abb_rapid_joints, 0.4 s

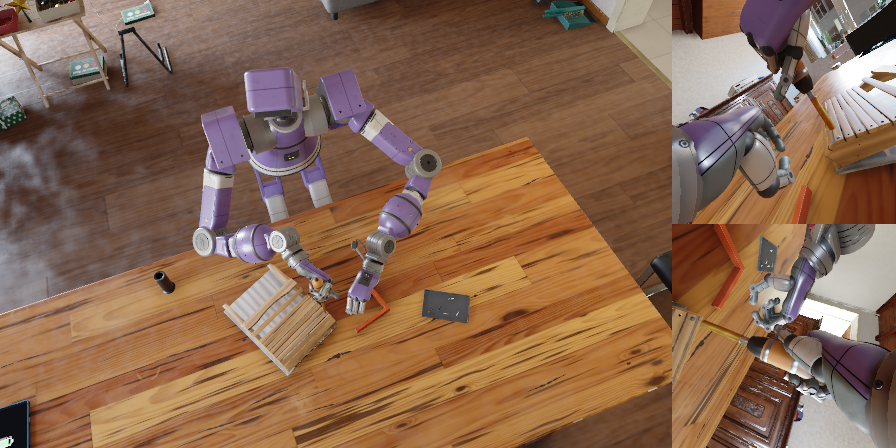R joints 60 30 -42 120 4 -62 -36, 594 -94 981, 85 -37 -37, 38 92 -5, 0, tips 66 96 79, 21 31 75, 5 28 62, -11 27 54. L joints 84 39 -79 96 36 -21 31, 588 11 866, 32 -32 -89, -63 63 -45, 2, tips 18 -34 107, 18 -60 108, 7 -43 74, -10 -40 66. Torso joints 418. Base. Camera 1222 -160 2397, -52 12 -84, 34 94 -7
T_ROB_R: MoveAbsJ [59.7,30.4,-42.4,119.9,3.6,-62.0,-36.1], vmax, fine, tool0;
T_ROB_R: g_MoveTo 0.0;
T_ROB_R: Set_thumb [65.7,95.7,78.6];
T_ROB_R: Set_index [21.3,31.3,75.2];
T_ROB_R: Set_middle [5.3,28.0,61.8];
T_ROB_R: Set_ring [-11.3,27.2,54.4];
T_ROB_L: MoveAbsJ [83.8,39.3,-78.5,95.7,36.3,-21.1,30.5], vmax, fine, tool0;
T_ROB_L: g_MoveTo 2.2;
T_ROB_L: Set_thumb [17.9,-34.4,106.8];
T_ROB_L: Set_index [18.3,-59.8,107.9];
T_ROB_L: Set_middle [6.7,-43.2,74.0];
T_ROB_L: Set_ring [-9.9,-39.9,65.9];
Set_torso [418.4];
Set_base [0.0,0.0,0.0];

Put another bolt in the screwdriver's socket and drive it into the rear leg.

T_ROB_R: MoveAbsJ [59.3,29.7,-40.6,120.1,5.1,-64.6,-33.8], vmax, fine, tool0;
T_ROB_R: Set_thumb [64.4,95.5,79.9];
T_ROB_R: Set_index [20.9,31.5,69.4];
T_ROB_R: Set_middle [5.7,30.2,59.1];
T_ROB_R: Set_ring [-11.5,29.7,50.2];
T_ROB_L: MoveAbsJ [80.6,40.5,-74.7,96.2,33.5,-23.3,33.6], vmax, fine, tool0;
T_ROB_L: g_MoveTo 0.3;
T_ROB_L: Set_thumb [17.9,-35.4,106.8];
T_ROB_L: Set_index [18.3,-58.8,107.9];
T_ROB_L: Set_middle [6.7,-43.3,74.1];
T_ROB_L: Set_ring [-9.9,-39.9,65.7];
